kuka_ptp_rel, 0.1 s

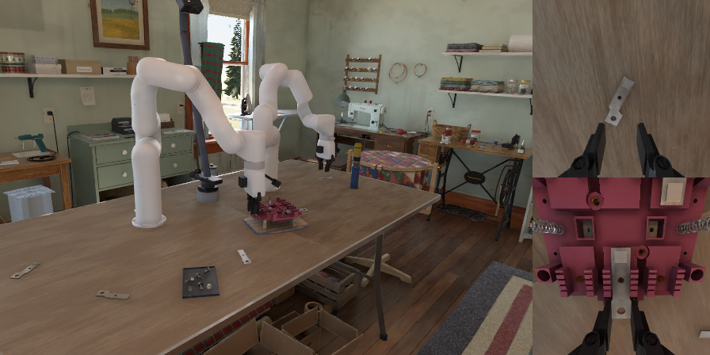R joints 54 1 -13 143 0 36 -26, 357 -68 843, 0 -1 -100, 92 -38 0, 23. L joints -27 -4 -50 149 -6 33 10, 148 686 832, 0 0 -100, 99 -14 0, 40. Camera 1310 -1024 1345, -66 70 -28, 72 69 3

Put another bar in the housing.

R: PTP_REL {A1 0.00, A2 0.01, A3 0.01, A4 0.05, A5 0.04, A6 -0.11, A7 -0.05}
R: GRIP(40.4)
